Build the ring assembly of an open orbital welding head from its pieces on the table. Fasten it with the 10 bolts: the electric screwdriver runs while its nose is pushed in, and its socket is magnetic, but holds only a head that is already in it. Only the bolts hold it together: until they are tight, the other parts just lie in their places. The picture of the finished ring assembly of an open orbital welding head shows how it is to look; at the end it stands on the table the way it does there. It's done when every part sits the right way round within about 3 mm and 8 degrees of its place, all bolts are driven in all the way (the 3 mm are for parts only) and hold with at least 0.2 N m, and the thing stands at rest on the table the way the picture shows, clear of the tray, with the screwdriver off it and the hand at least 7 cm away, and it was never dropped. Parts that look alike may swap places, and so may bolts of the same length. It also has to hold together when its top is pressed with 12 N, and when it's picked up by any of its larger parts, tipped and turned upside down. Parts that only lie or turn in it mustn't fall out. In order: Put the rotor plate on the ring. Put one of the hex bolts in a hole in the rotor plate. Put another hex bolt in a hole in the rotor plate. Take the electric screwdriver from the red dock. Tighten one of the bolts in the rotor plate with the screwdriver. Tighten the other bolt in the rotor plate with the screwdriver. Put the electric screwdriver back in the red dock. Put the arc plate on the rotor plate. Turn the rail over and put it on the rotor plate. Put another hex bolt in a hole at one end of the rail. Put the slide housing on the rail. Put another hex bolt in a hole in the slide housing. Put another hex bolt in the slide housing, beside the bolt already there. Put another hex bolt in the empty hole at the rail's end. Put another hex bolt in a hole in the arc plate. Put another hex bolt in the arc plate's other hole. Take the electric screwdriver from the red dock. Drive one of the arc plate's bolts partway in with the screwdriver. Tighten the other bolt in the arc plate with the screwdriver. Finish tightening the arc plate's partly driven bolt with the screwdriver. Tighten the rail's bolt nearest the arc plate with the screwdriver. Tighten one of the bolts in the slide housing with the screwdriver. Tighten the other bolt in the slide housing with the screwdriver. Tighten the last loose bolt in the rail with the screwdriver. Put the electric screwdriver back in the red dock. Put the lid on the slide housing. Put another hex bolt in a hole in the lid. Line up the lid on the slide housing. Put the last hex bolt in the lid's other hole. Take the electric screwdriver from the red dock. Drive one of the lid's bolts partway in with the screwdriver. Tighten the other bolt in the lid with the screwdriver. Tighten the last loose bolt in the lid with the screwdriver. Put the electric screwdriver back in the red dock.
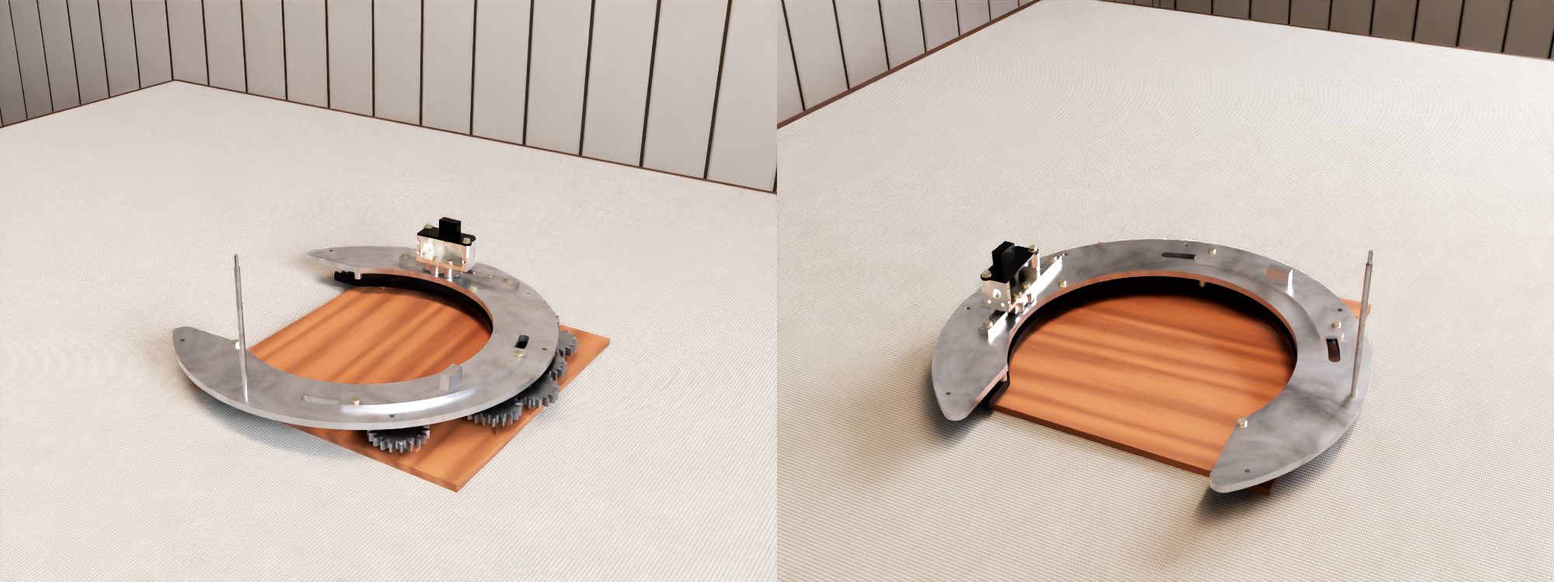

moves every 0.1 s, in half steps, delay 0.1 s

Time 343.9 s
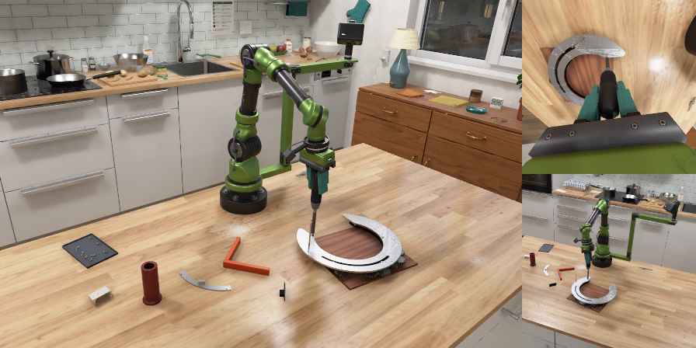C525 R544636525512599510439500579030e496553580

hold
hold
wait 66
R500502496
R503504492
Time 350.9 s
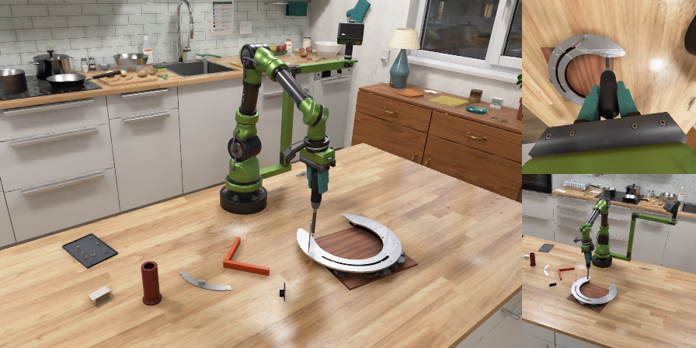C525 R544636525512599510439500579030e496553580

R502504494
hold
hold
hold
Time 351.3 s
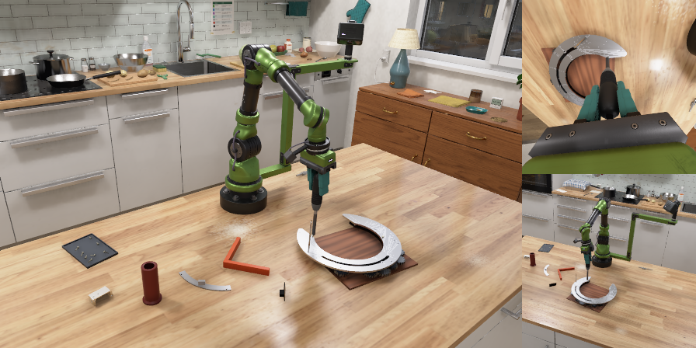C525 R544637524512599510439500579030e497554579

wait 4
R500500498
R500502498
R500504500
R500506500
hold
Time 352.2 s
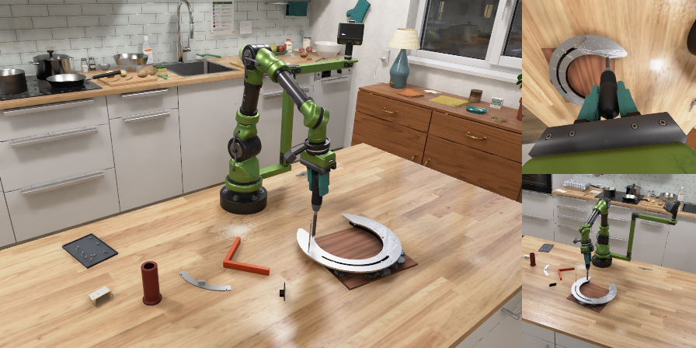C525 R544637524512599510439500579030e497554579

hold
R498504504
R498506506
hold
